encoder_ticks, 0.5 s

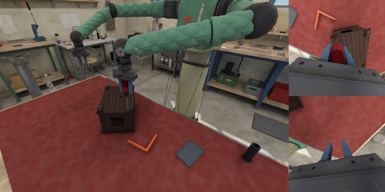R joints 90 65 -108 86 -89 72 -24, 800 -586 1042, 0 0 -100, 70 -71 0, 30. L joints 88 22 -102 81 90 -77 79, 885 12 1077, 0 -1 -100, 34 -94 1, 37. Torso joints 874. Base. Camera 1266 454 1434, -63 -53 -56, -65 76 1
3073,2788,819,3029,1034,2864,1778,30,3053,2301,892,2965,3073,1172,2942,37,874,0,0,2048

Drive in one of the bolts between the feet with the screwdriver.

3073,2788,819,3029,1035,2864,1777,30,3050,2301,891,2965,3070,1174,2943,0,874,0,0,2048
